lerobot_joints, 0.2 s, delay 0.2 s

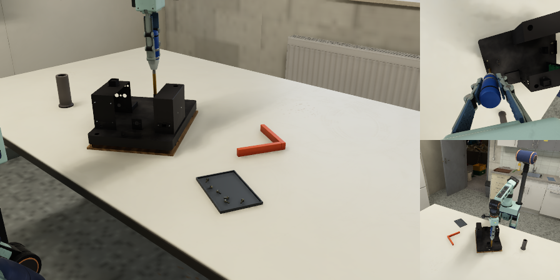R joints -24 47 -32 66 24 73 50, 638 75 193, 0 0 -100, -84 -55 0, 36. Torso joints 304. Base. Camera -203 -953 514, 66 62 -42, 69 -73 0
{"j1.pos": -24.1, "j2.pos": 46.6, "j3.pos": -31.9, "j4.pos": 66.3, "j5.pos": 23.8, "j6.pos": 73.3, "j7.pos": 50.4, "grip.pos": 26, "t1.pos": 303.7, "forward.pos": 0.0, "left.pos": 0.0, "turn_left.pos": 0.0}

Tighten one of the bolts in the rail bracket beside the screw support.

{"j1.pos": -24.0, "j2.pos": 46.7, "j3.pos": -31.8, "j4.pos": 66.4, "j5.pos": 23.9, "j6.pos": 73.0, "j7.pos": 50.4, "grip.pos": 0, "t1.pos": 303.8, "forward.pos": 0.0, "left.pos": -0.2, "turn_left.pos": 0.0}
